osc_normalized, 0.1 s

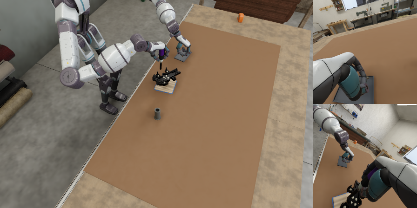R 640 -116 1016, 17 14 -98, 57 79 21, 25, tips 21 37 152, 33 82 154, 9 83 153. L 701 209 798, 3 -28 -96, -96 -27 5, 0, tips 25 -49 133, 28 -67 135, 9 -54 86. Base. Camera 1094 -1167 2033, -25 54 -80, 91 42 0

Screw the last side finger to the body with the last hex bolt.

[0.040, 0.074, 0.081, -0.010, 0.023, -0.011, 0.83, 0.000, 0.000, 0.000, 0.000, 0.000, 0.000, 0.000, 0.000, 0.000, 0.000, -0.055, 0.077, -0.083, -0.001, -0.144, 1.00, 0.000, 0.000, 0.000, 0.000, 0.000, 0.000, 0.000, 0.000, 0.000, 0.000, 0.000, 0.000]
